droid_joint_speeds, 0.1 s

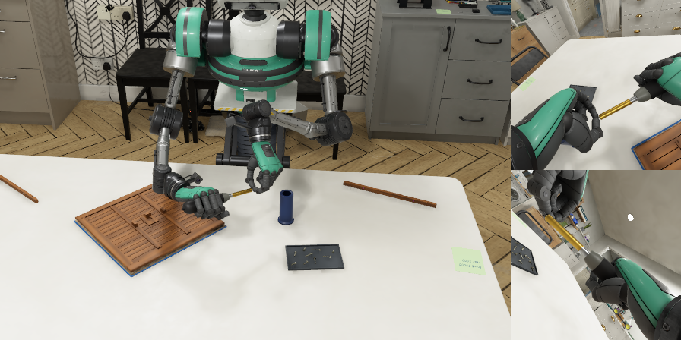R joints 46 11 -21 61 103 -40 -97, 702 -32 130, 61 51 -60, 21 63 75, 0, tips 36 66 101, 20 36 70, 6 35 71, -9 29 68, -21 28 68. L joints 46 12 -42 103 4 -103 89, 559 42 138, 17 -30 -94, -73 -67 8, 0, tips 18 -39 106, 19 -52 108, 7 -45 63, -10 -43 57, -22 -42 52. Torso joints 232. Base. Camera 1854 163 1027, -84 -8 -53, -9 100 0

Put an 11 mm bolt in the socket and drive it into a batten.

[0.00, -0.24, 0.34, -0.29, 0.37, -0.29, -0.74, 1.00, 0.000, 0.000, 0.000, 0.000, 0.000, 0.000, 0.000, 0.000, 0.000, 0.000, 0.000, 0.000, 0.000, 0.000, 0.000, 0.00, 0.00, 0.00, 0.00, 0.00, 0.00, 0.00, 1.00, 0.000, 0.000, 0.000, 0.000, 0.000, 0.000, 0.000, 0.000, 0.000, 0.000, 0.000, 0.000, 0.000, 0.000, 0.000, 0.000, 0.000, 0.000, 0.00]
